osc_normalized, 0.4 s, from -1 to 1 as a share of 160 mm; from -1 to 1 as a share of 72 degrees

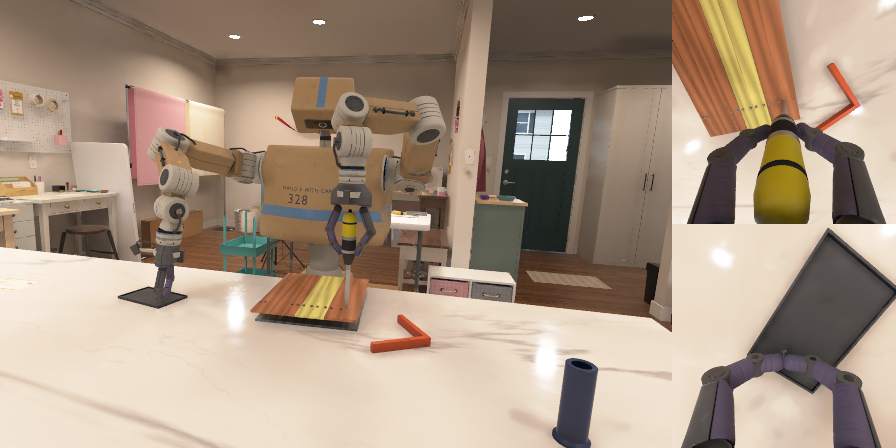R 463 -296 10, 4 -10 -99, -94 -35 -1, 0, tips 0 -7 129, 0 6 130. L 452 180 183, 0 0 -100, 10 100 0, 25, tips 0 20 146, 0 -21 146. Base. Camera 1319 361 378, -96 -24 -16, -24 97 4

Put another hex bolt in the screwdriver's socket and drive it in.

[0.000, 0.000, 0.000, 0.000, 0.000, 0.000, 0.99, 0.000, 0.000, 0.000, 0.000, 0.000, 0.000, -0.003, 0.008, -0.006, 0.000, 0.000, 0.000, 0.84, 0.000, 0.000, 0.000, 0.000, 0.000, 0.000, 0.000, 0.000, 0.000]
